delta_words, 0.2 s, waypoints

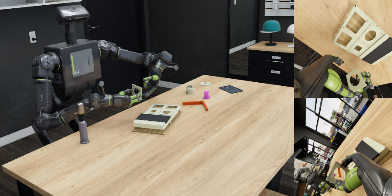R -99 572 1774, 67 -8 74, 74 21 -64, 50, tips 15 13 124, 23 75 125, 6 81 126, -10 43 56, -22 42 51. L -44 565 1845, -68 19 -70, 4 -95 -30, 90, tips 15 6 125, 24 -99 126, 6 -99 125, -10 -40 66, -22 -39 59. Base. Camera 731, -2 32 95, 100 6 0

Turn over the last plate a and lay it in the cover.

R right 5 down 6 away 13 tipaway 5 cw 2 tipright 2 close 15t501508499i500500499m500494499r500500500l500500501 L right 0 close 1t500500500i500500500m500500500r500500500l500500500 B500500500
